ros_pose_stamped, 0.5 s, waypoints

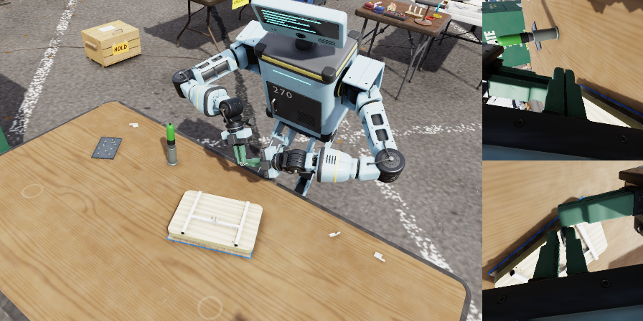R 458 -10 158, 21 45 -87, -14 89 43, 9. L 436 9 144, 13 -89 -44, 21 46 -87, 1. Base. Camera 1386 560 1094, -65 -40 -65, -57 82 7
right_pose: {position: {x: 0.4581, y: -0.0101, z: 0.1579}, orientation: {x: -0.043, y: 0.965, z: 0.229, w: 0.118}}
right_gripper: {position: 0.0092}
left_pose: {position: {x: 0.4364, y: 0.0089, z: 0.1436}, orientation: {x: 0.055, y: 0.846, z: -0.519, w: 0.113}}
left_gripper: {position: 0.0005}
base: {forward: 0.0000, left: 0.0000, turn_left: 0.000}

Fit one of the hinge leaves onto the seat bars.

right_pose: {position: {x: 0.4565, y: -0.0153, z: 0.1664}, orientation: {x: -0.043, y: 0.965, z: 0.229, w: 0.119}}
right_gripper: {position: 0.0097}
left_pose: {position: {x: 0.4396, y: 0.0128, z: 0.1374}, orientation: {x: 0.051, y: 0.854, z: -0.507, w: 0.108}}
left_gripper: {position: 0.0001}
